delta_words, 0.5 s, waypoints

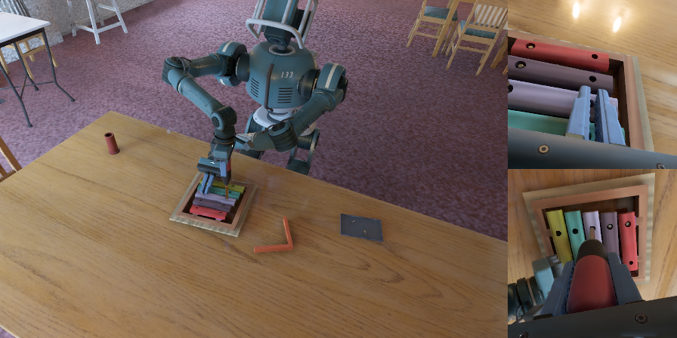R -76 763 837, -1 100 1, -18 1 -98, 35. L -161 905 867, -27 47 -84, -95 0 30, 8. Base. Camera 1718, 2 67 74, 100 -3 0

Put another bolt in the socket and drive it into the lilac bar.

R left 1 up 1 near 1 tipaway 0 close 35 L down 2 tipaway 0 open 1
